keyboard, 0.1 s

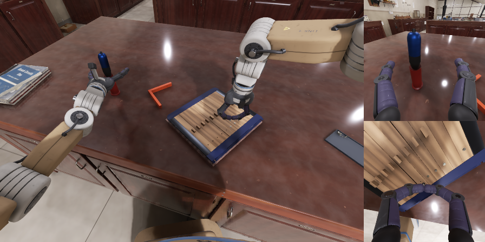R 189 474 401, 0 100 1, 100 0 -2, 0, tips 0 -8 130, 0 6 129. L -307 392 595, -8 16 98, 100 -4 9, 126, tips 0 75 146, 0 -74 147. Base. Head -8 50. Camera 549, 0 77 64, 100 0 0

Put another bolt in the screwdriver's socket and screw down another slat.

R> d6 f1 s2 e1
